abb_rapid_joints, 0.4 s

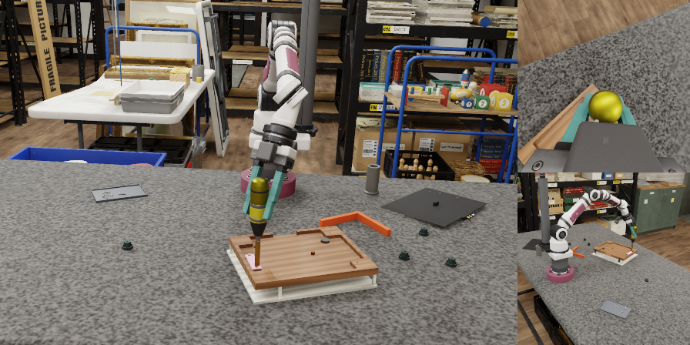R joints -5 44 72 -35 52 34, 587 -8 176, 40 -22 -89, -49 -87 0, 37. Camera 1596 27 608, -94 -3 -33, -5 100 4
MoveAbsJ [-5.2,43.7,71.9,-35.2,51.6,34.1], vmax, fine, tool0;
g_MoveTo 36.5;

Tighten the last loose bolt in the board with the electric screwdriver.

MoveAbsJ [-7.6,48.6,62.7,-43.5,65.1,49.0], vmax, fine, tool0;
g_MoveTo 0.5;
